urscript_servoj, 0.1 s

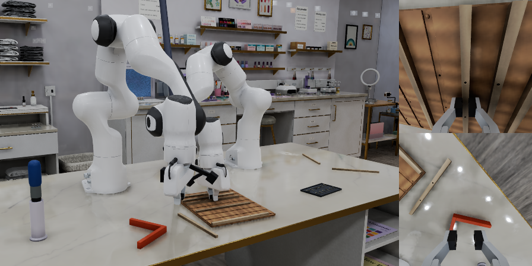R joints 0 20 0 126 0 35 -45, 618 -359 128, -1 0 -100, 70 -71 -1, 24. L joints 92 44 -35 119 43 24 109, 422 -102 27, 15 -2 -99, -98 12 -15, 8. Camera 1574 -923 509, -82 54 -17, 55 84 1
servoj([0.0034, 0.3448, -0.0024, 2.1908, 0.0030, 0.6082, -0.7836]) # right
rq_move(178) # right
servoj([1.6015, 0.7740, -0.6153, 2.0698, 0.7584, 0.4184, 1.8956]) # left
rq_move(230) # left

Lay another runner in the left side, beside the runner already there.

servoj([0.0026, 0.3447, -0.0017, 2.1909, 0.0042, 0.6078, -0.7855]) # right
servoj([1.6107, 0.7817, -0.6227, 2.0671, 0.7715, 0.4228, 1.8893]) # left
rq_move(255) # left
